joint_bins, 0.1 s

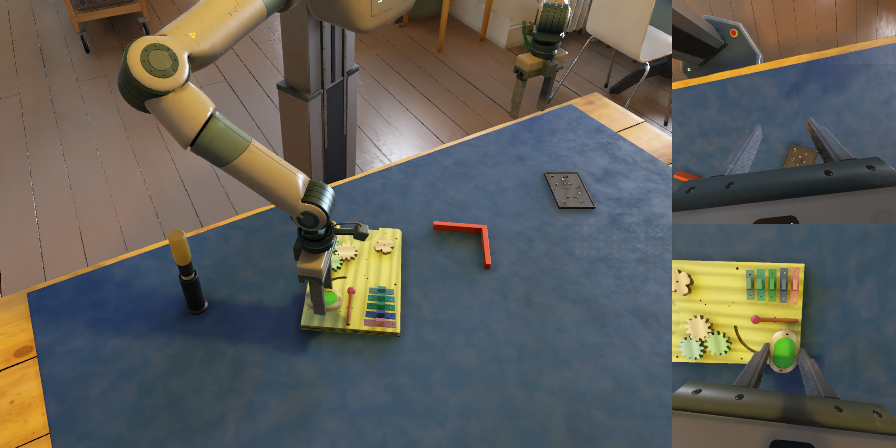R joints 17 84 -57 107 -110 51 0, 370 -563 829, 4 3 -100, 45 -89 -1, 51. L joints 41 51 -64 128 58 -97 44, 426 248 908, 0 0 -100, 43 90 0, 82. Torso joints 843. Base. Camera 849 -1100 1736, -46 56 -69, 77 63 0

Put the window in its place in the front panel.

129 125 125 127 124 129 129 83 128 128 128 128 128 128 128 164 128 128 128 128
